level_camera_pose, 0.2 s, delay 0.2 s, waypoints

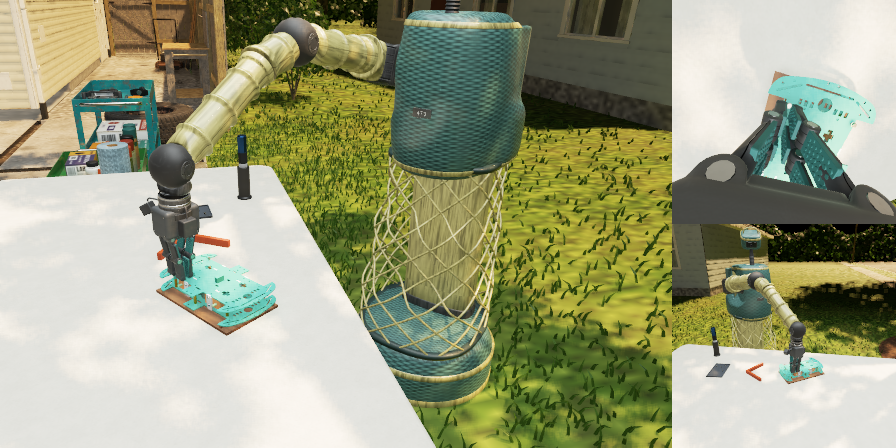R -320 530 962, -4 100 3, 64 0 77, 6. Base. Camera 599, 1 40 92, 100 -3 0
R420633490496600503564500577006 B500500500

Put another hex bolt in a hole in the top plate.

R420633490496600503564500577000
